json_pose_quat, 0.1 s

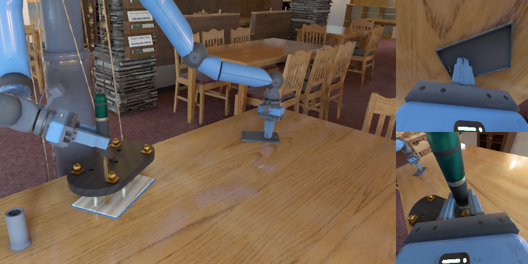R 520 -114 218, 39 84 -38, 91 -42 0, 30. L 378 632 15, 1 0 -100, -95 -32 -1, 2. Base. Camera 1291 -403 573, -74 55 -38, 58 81 3
{"right": {"position": [0.520, -0.114, 0.218], "rotation": [0.300, -0.699, -0.447, -0.472], "gripper": 0.030}, "left": {"position": [0.378, 0.632, 0.015], "rotation": [0.003, -0.813, 0.582, -0.007], "gripper": 0.002}, "base": [0.000, 0.000, 0.000]}

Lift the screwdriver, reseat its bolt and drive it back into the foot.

{"right": {"position": [0.521, -0.113, 0.211], "rotation": [0.296, -0.702, -0.448, -0.468], "gripper": 0.000}, "left": {"position": [0.379, 0.632, 0.014], "rotation": [0.002, -0.813, 0.582, -0.007], "gripper": 0.000}}
